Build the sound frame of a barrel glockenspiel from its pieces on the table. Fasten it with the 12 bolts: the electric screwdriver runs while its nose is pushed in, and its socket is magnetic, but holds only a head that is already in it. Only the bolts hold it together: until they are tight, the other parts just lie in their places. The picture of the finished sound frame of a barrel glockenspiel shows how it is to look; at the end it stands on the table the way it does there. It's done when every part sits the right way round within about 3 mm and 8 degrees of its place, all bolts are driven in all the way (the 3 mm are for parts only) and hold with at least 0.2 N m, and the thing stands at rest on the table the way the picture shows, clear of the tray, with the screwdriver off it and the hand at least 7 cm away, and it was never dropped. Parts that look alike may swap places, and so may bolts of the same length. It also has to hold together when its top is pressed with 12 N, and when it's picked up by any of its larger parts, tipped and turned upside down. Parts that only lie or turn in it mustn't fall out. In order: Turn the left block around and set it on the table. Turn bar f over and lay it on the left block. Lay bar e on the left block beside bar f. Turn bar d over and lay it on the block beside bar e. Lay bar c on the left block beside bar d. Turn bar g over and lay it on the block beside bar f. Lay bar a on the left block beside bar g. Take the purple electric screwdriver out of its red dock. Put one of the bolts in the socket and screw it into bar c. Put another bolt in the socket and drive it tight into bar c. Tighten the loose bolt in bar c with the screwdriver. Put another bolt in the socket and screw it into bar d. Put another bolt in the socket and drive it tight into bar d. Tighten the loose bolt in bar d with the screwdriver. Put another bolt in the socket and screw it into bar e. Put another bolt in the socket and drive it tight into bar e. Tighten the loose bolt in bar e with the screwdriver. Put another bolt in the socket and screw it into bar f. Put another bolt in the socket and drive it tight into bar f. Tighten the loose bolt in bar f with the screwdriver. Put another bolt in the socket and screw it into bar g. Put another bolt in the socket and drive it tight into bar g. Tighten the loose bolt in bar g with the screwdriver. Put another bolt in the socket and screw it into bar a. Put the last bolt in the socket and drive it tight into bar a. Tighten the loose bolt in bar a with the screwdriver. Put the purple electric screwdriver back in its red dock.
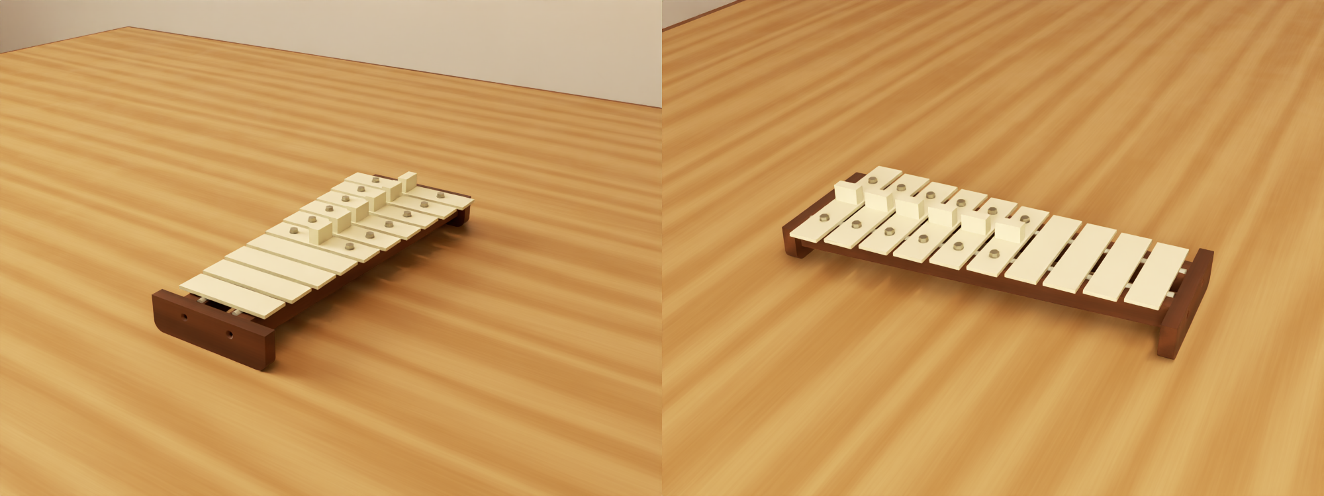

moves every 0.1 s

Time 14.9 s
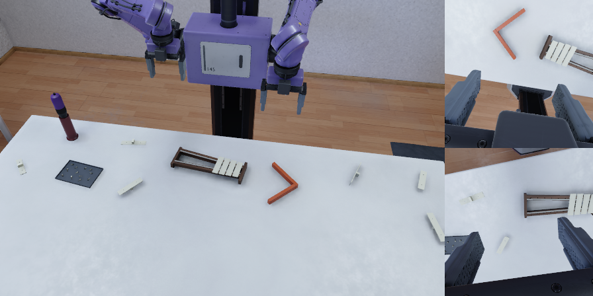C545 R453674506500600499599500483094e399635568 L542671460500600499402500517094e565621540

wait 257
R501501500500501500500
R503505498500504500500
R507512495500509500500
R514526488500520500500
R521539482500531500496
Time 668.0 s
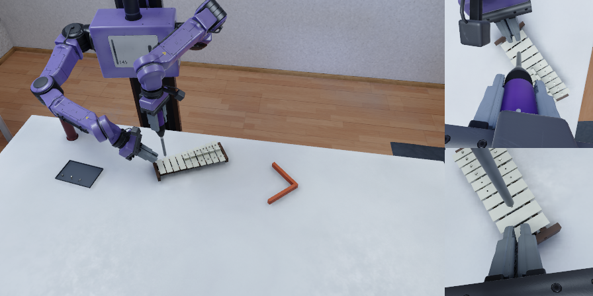C545 R435743477568573503497508400007e335704529 L447702477499600501542500591037e489642549

R431505499520513524500 L527505522500492500500e531494519
R425506499521515527500 L540507532500488501500
R422505499521516529500 L547509537500487502500
R421505499520517530500 L543510532500489502500
R421504499519518530500 L533512523501492501500
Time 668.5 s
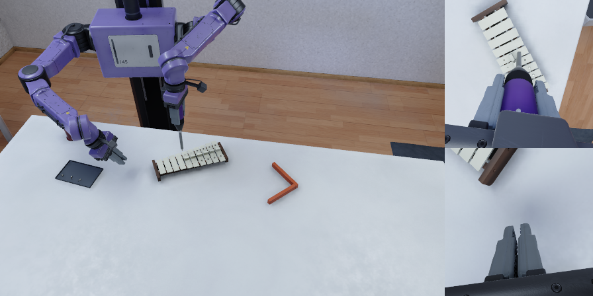C545 R404745476538591515468529410007e327692529 L463706490496600499527502596037e505639560

R420504499517519531500 L521513512501495500500
R420503497515519531500 L512513505
R420503496514519532500 L507510502
R421503496512519533500
R422503497510519534500 L502502501
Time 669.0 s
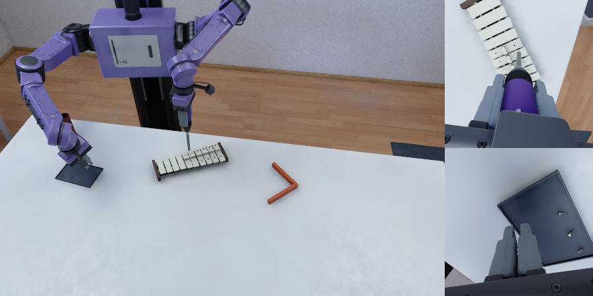C545 R372747475503596529434523429007e327682530 L467711492497600500524501597037e510641563

R423503497508518534500 L501501500
R432506498506516530500
R446510498504512524500
R465514500502508516500
R482515501
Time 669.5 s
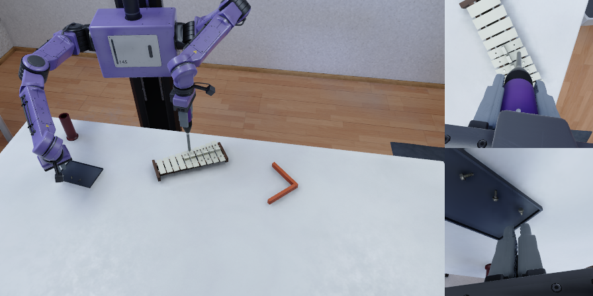C545 R348751474476590538417501445007e331681529 L467711492497600500524500597037e510641563

R492512501
hold
R499503500
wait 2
R500500500
hold
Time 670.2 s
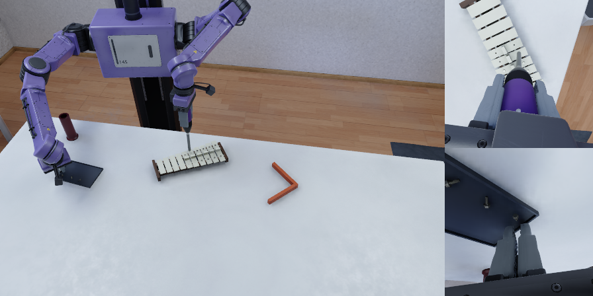C545 R347753474475589538416500445007e331682528 L467711492497600500524501597037e510641563

hold
hold
hold
hold
hold
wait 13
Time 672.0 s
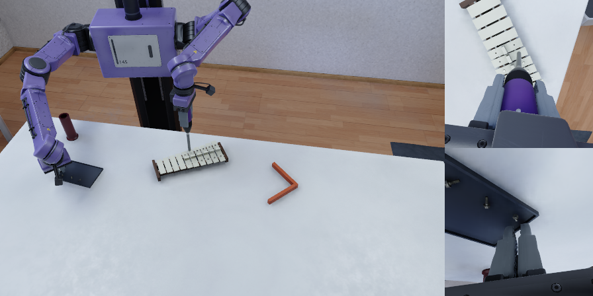C545 R347753474475589538416500445007e332683528 L467711492497600500524501597037e510641563

hold
hold
hold
hold
hold
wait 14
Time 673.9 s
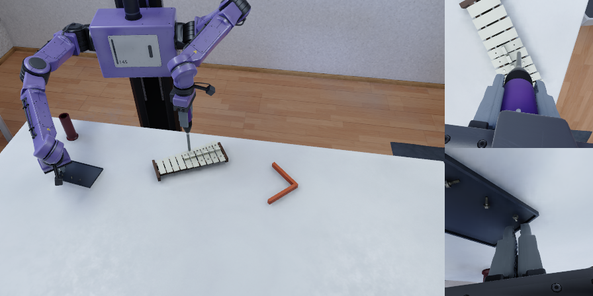C545 R347753474475589538416500445007e332683528 L467711492497600500524501597037e510641563

hold
hold
hold
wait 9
R500500500 L500499500500500500506
R501502501500501500500 L501500501
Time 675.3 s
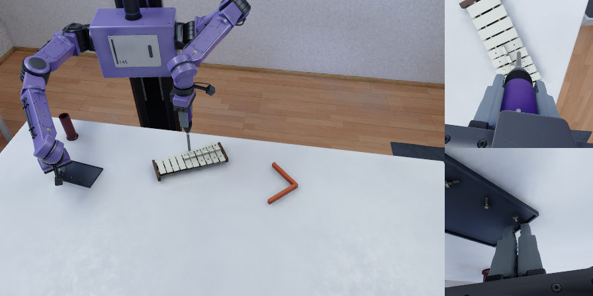C545 R347753474475589538416500445007e332683528 L467711492497600500524501597037e510641563

R501503501 L502500501
R501505501 L504500500
R500505500
R500506500 L502500500
R500505500 L501501500
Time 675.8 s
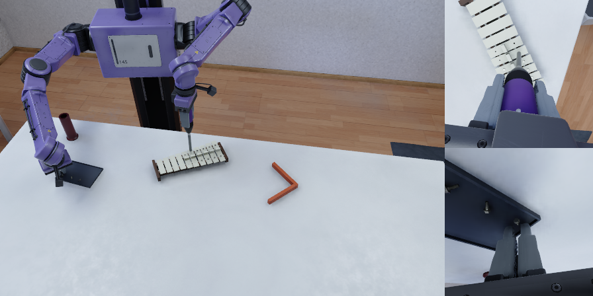C545 R348755474475589538416500446007e332684528 L469712491497600500524500597037e511641563

R500504500 L500501500
L501501500
hold
L501500501
L500500503
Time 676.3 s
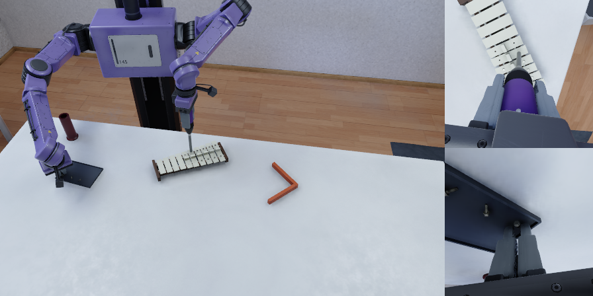C545 R348756474475589538416500446007e332684528 L469712491496600500524501597037e511642563

R500502500500500500503 L499499503500500499500
R500502500500500500503 L496499501
R499502500500500500497 L496499498
L497499495
R499502500500500500497 L501499495
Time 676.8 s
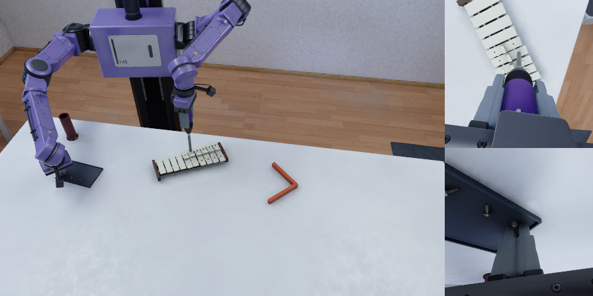C545 R348756474475589538416500446004e332684528 L468713492497600500524500597037e510641563

L503498497
L503499501
L501499503
L499499504
R499502500500500500506 L497499501
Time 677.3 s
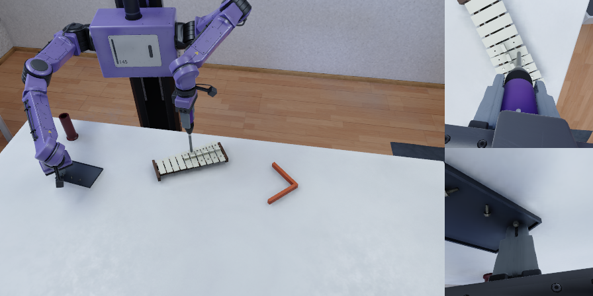C545 R348756474475589538416500446002e332684528 L469713492497600500524501597037e511641563

hold
L499500498
L500501498
hold
hold
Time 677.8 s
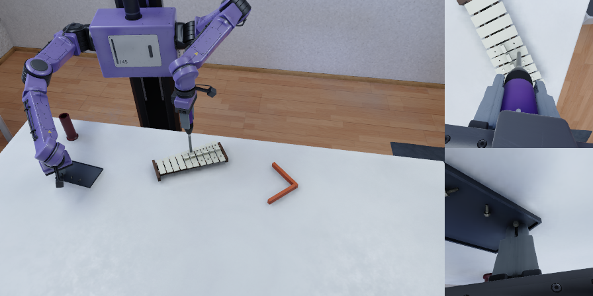C545 R348756474476589538416500446002e332684528 L469713491497600500524500597037e511642562

hold
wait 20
R499500500500500500492 L500498500500500500492
R500496501
R503490500500500499500 L500499500
R510483500500498496500
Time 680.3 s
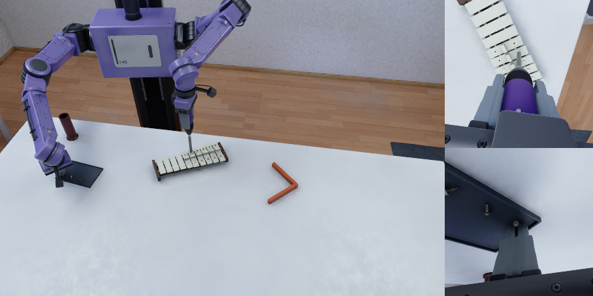C545 R348755474476589538416500446002e332684528 L469713491497600501524500597037e511642563

R523481501499495491500 L500500501
R542485502497491483500 L500501501
R559490503496487476500
R570493504494484472500 L501501500
R576495504493483470500
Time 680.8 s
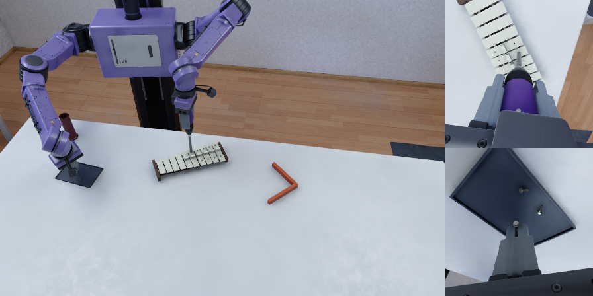C545 R365750475493594533426517435002e330681529 L469713491497600500524500597037e511642563

R578495503491483470500 L502501502
R579495503490483470500 L500501503
R580494502488483470500e500522499 L498501502
R580493502486483470500 L496501500
R579494502485483471500 L497500497
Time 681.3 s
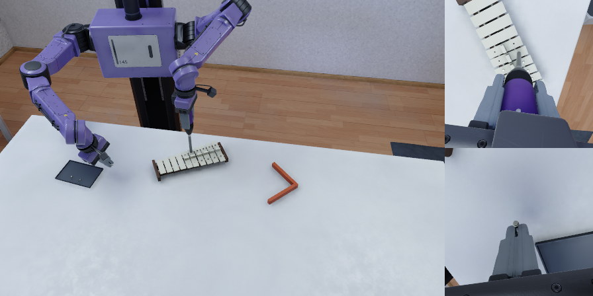C545 R397748476526594521456531416002e330688529 L468714492497600500524501597037e511642563

R578494503484484471500 L500500496
R578493503482484472500 L503500498
R578492503481485472500 L504500500
R578492502479485473500 L502500503
R575493502480487475500 L500500504
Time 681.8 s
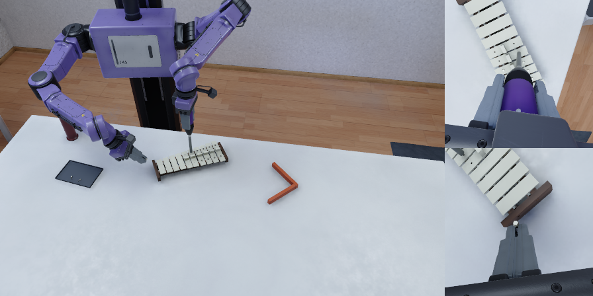C545 R429745477557582509488519403002e336698528 L469714491496600501524500597037e511642563

R566495502481489478500 L498500502
R551499501485492482500 L497500500
R532506501490495488500 L498500497
R516512500 L500500497e502504496
R506512500 L502500498
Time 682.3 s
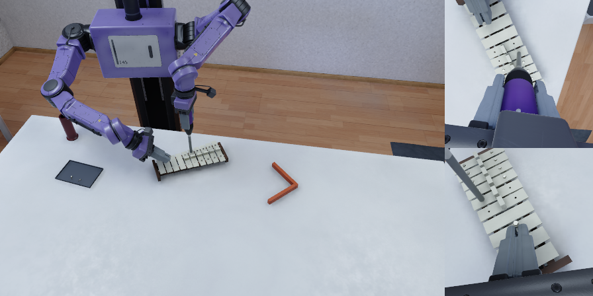C545 R449745478574568502502501400002e343707529 L468714491498600501524500597037e510642562

R501510500 L503500500
R500509500 L502500501
R500508500 L500500502
R500506500
R500504500
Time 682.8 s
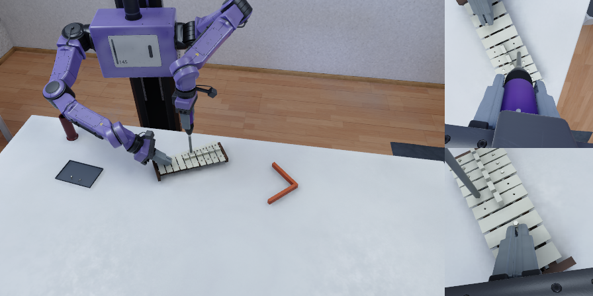C545 R450749477574567501502500400002e344708529 L469714492497600500524501597037e512643563

R499504500
hold
hold
R499504500500500501500
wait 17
L500501500500500500490
L500503499
L500505499
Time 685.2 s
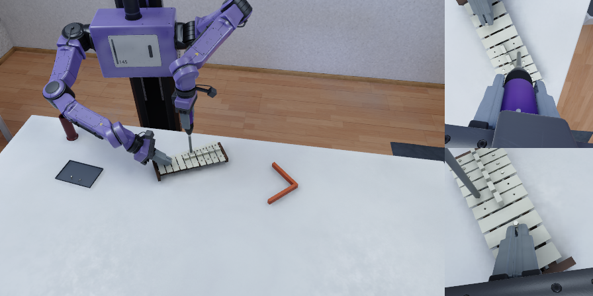C545 R450749477575567501502499400002e344709529 L469714492497600500524501597037e512643563

L500507499
L500507499
hold
hold
hold
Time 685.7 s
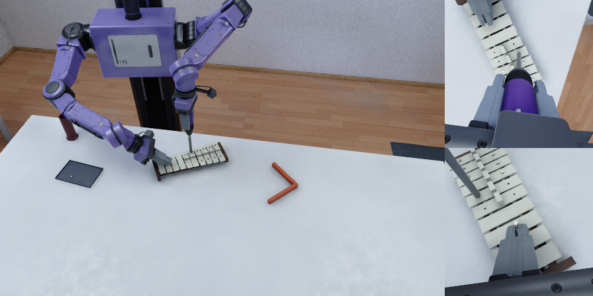C545 R450749478575567501502499400002e344709529 L469715492497600500524501597037e512643562

hold
hold
hold
hold
hold
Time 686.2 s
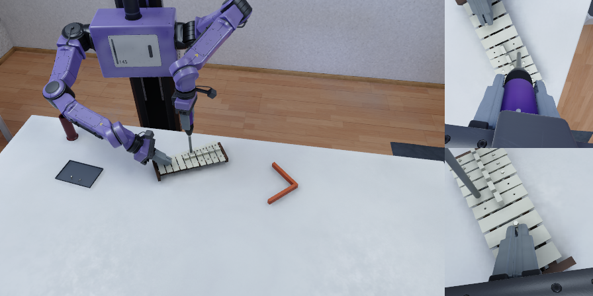C545 R450749478575567501502499400002e344709529 L469715492497600500524501597037e512643562

hold
hold
hold
hold
hold
